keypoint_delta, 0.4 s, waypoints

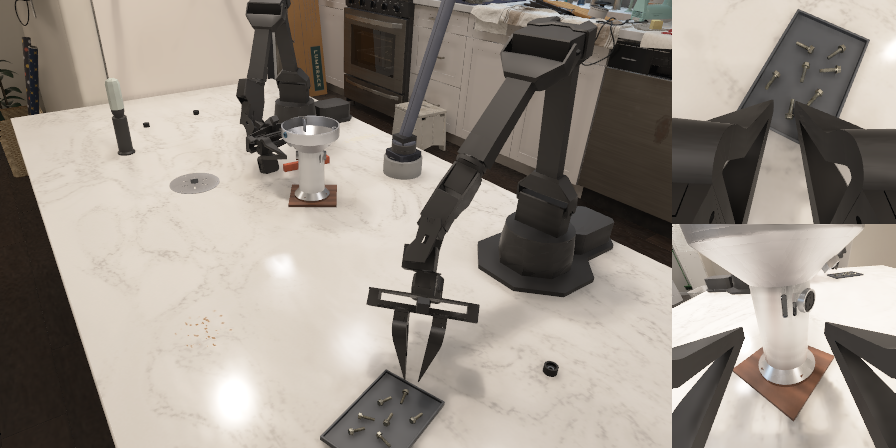R -97 471 1169, 62 13 -77, -78 1 -62, 64. L 104 523 518, -17 76 -63, -97 0 26, 17. Camera 565, 0 49 87, 100 0 0

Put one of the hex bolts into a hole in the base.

R538509456500501501500502500 L500500500
